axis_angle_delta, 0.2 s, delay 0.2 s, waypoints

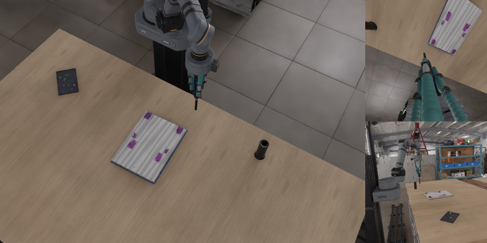R 386 401 276, 0 1 -100, 94 -34 0, 31. Base. Camera 1206 813 1475, -46 -27 -84, -52 85 2

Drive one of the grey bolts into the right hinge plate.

position: 2.2 -9.9 -0.2; rotation: -0.02 0.01 -1.00 21.8; gripper: 1.0
base: 0.0 0.1 0.0
